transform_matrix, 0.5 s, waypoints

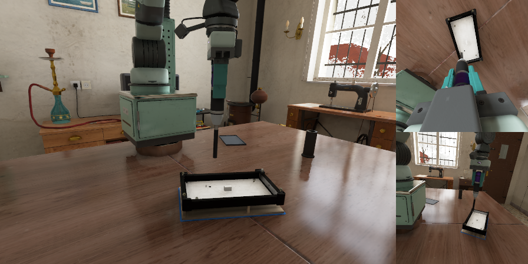R 405 -14 270, -1 0 -100, 86 -51 -1, 32. Camera 793 -322 307, -81 53 -27, 54 84 2
matrix: 0.514 0.858 -0.006 0.405 0.858 -0.514 0.003 -0.014 0.000 -0.007 -1.000 0.270; gripper: 0.032

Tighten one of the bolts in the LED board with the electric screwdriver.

matrix: 0.376 0.927 -0.007 0.445 0.927 -0.376 -0.001 -0.084 -0.004 -0.006 -1.000 0.224; gripper: 0.022
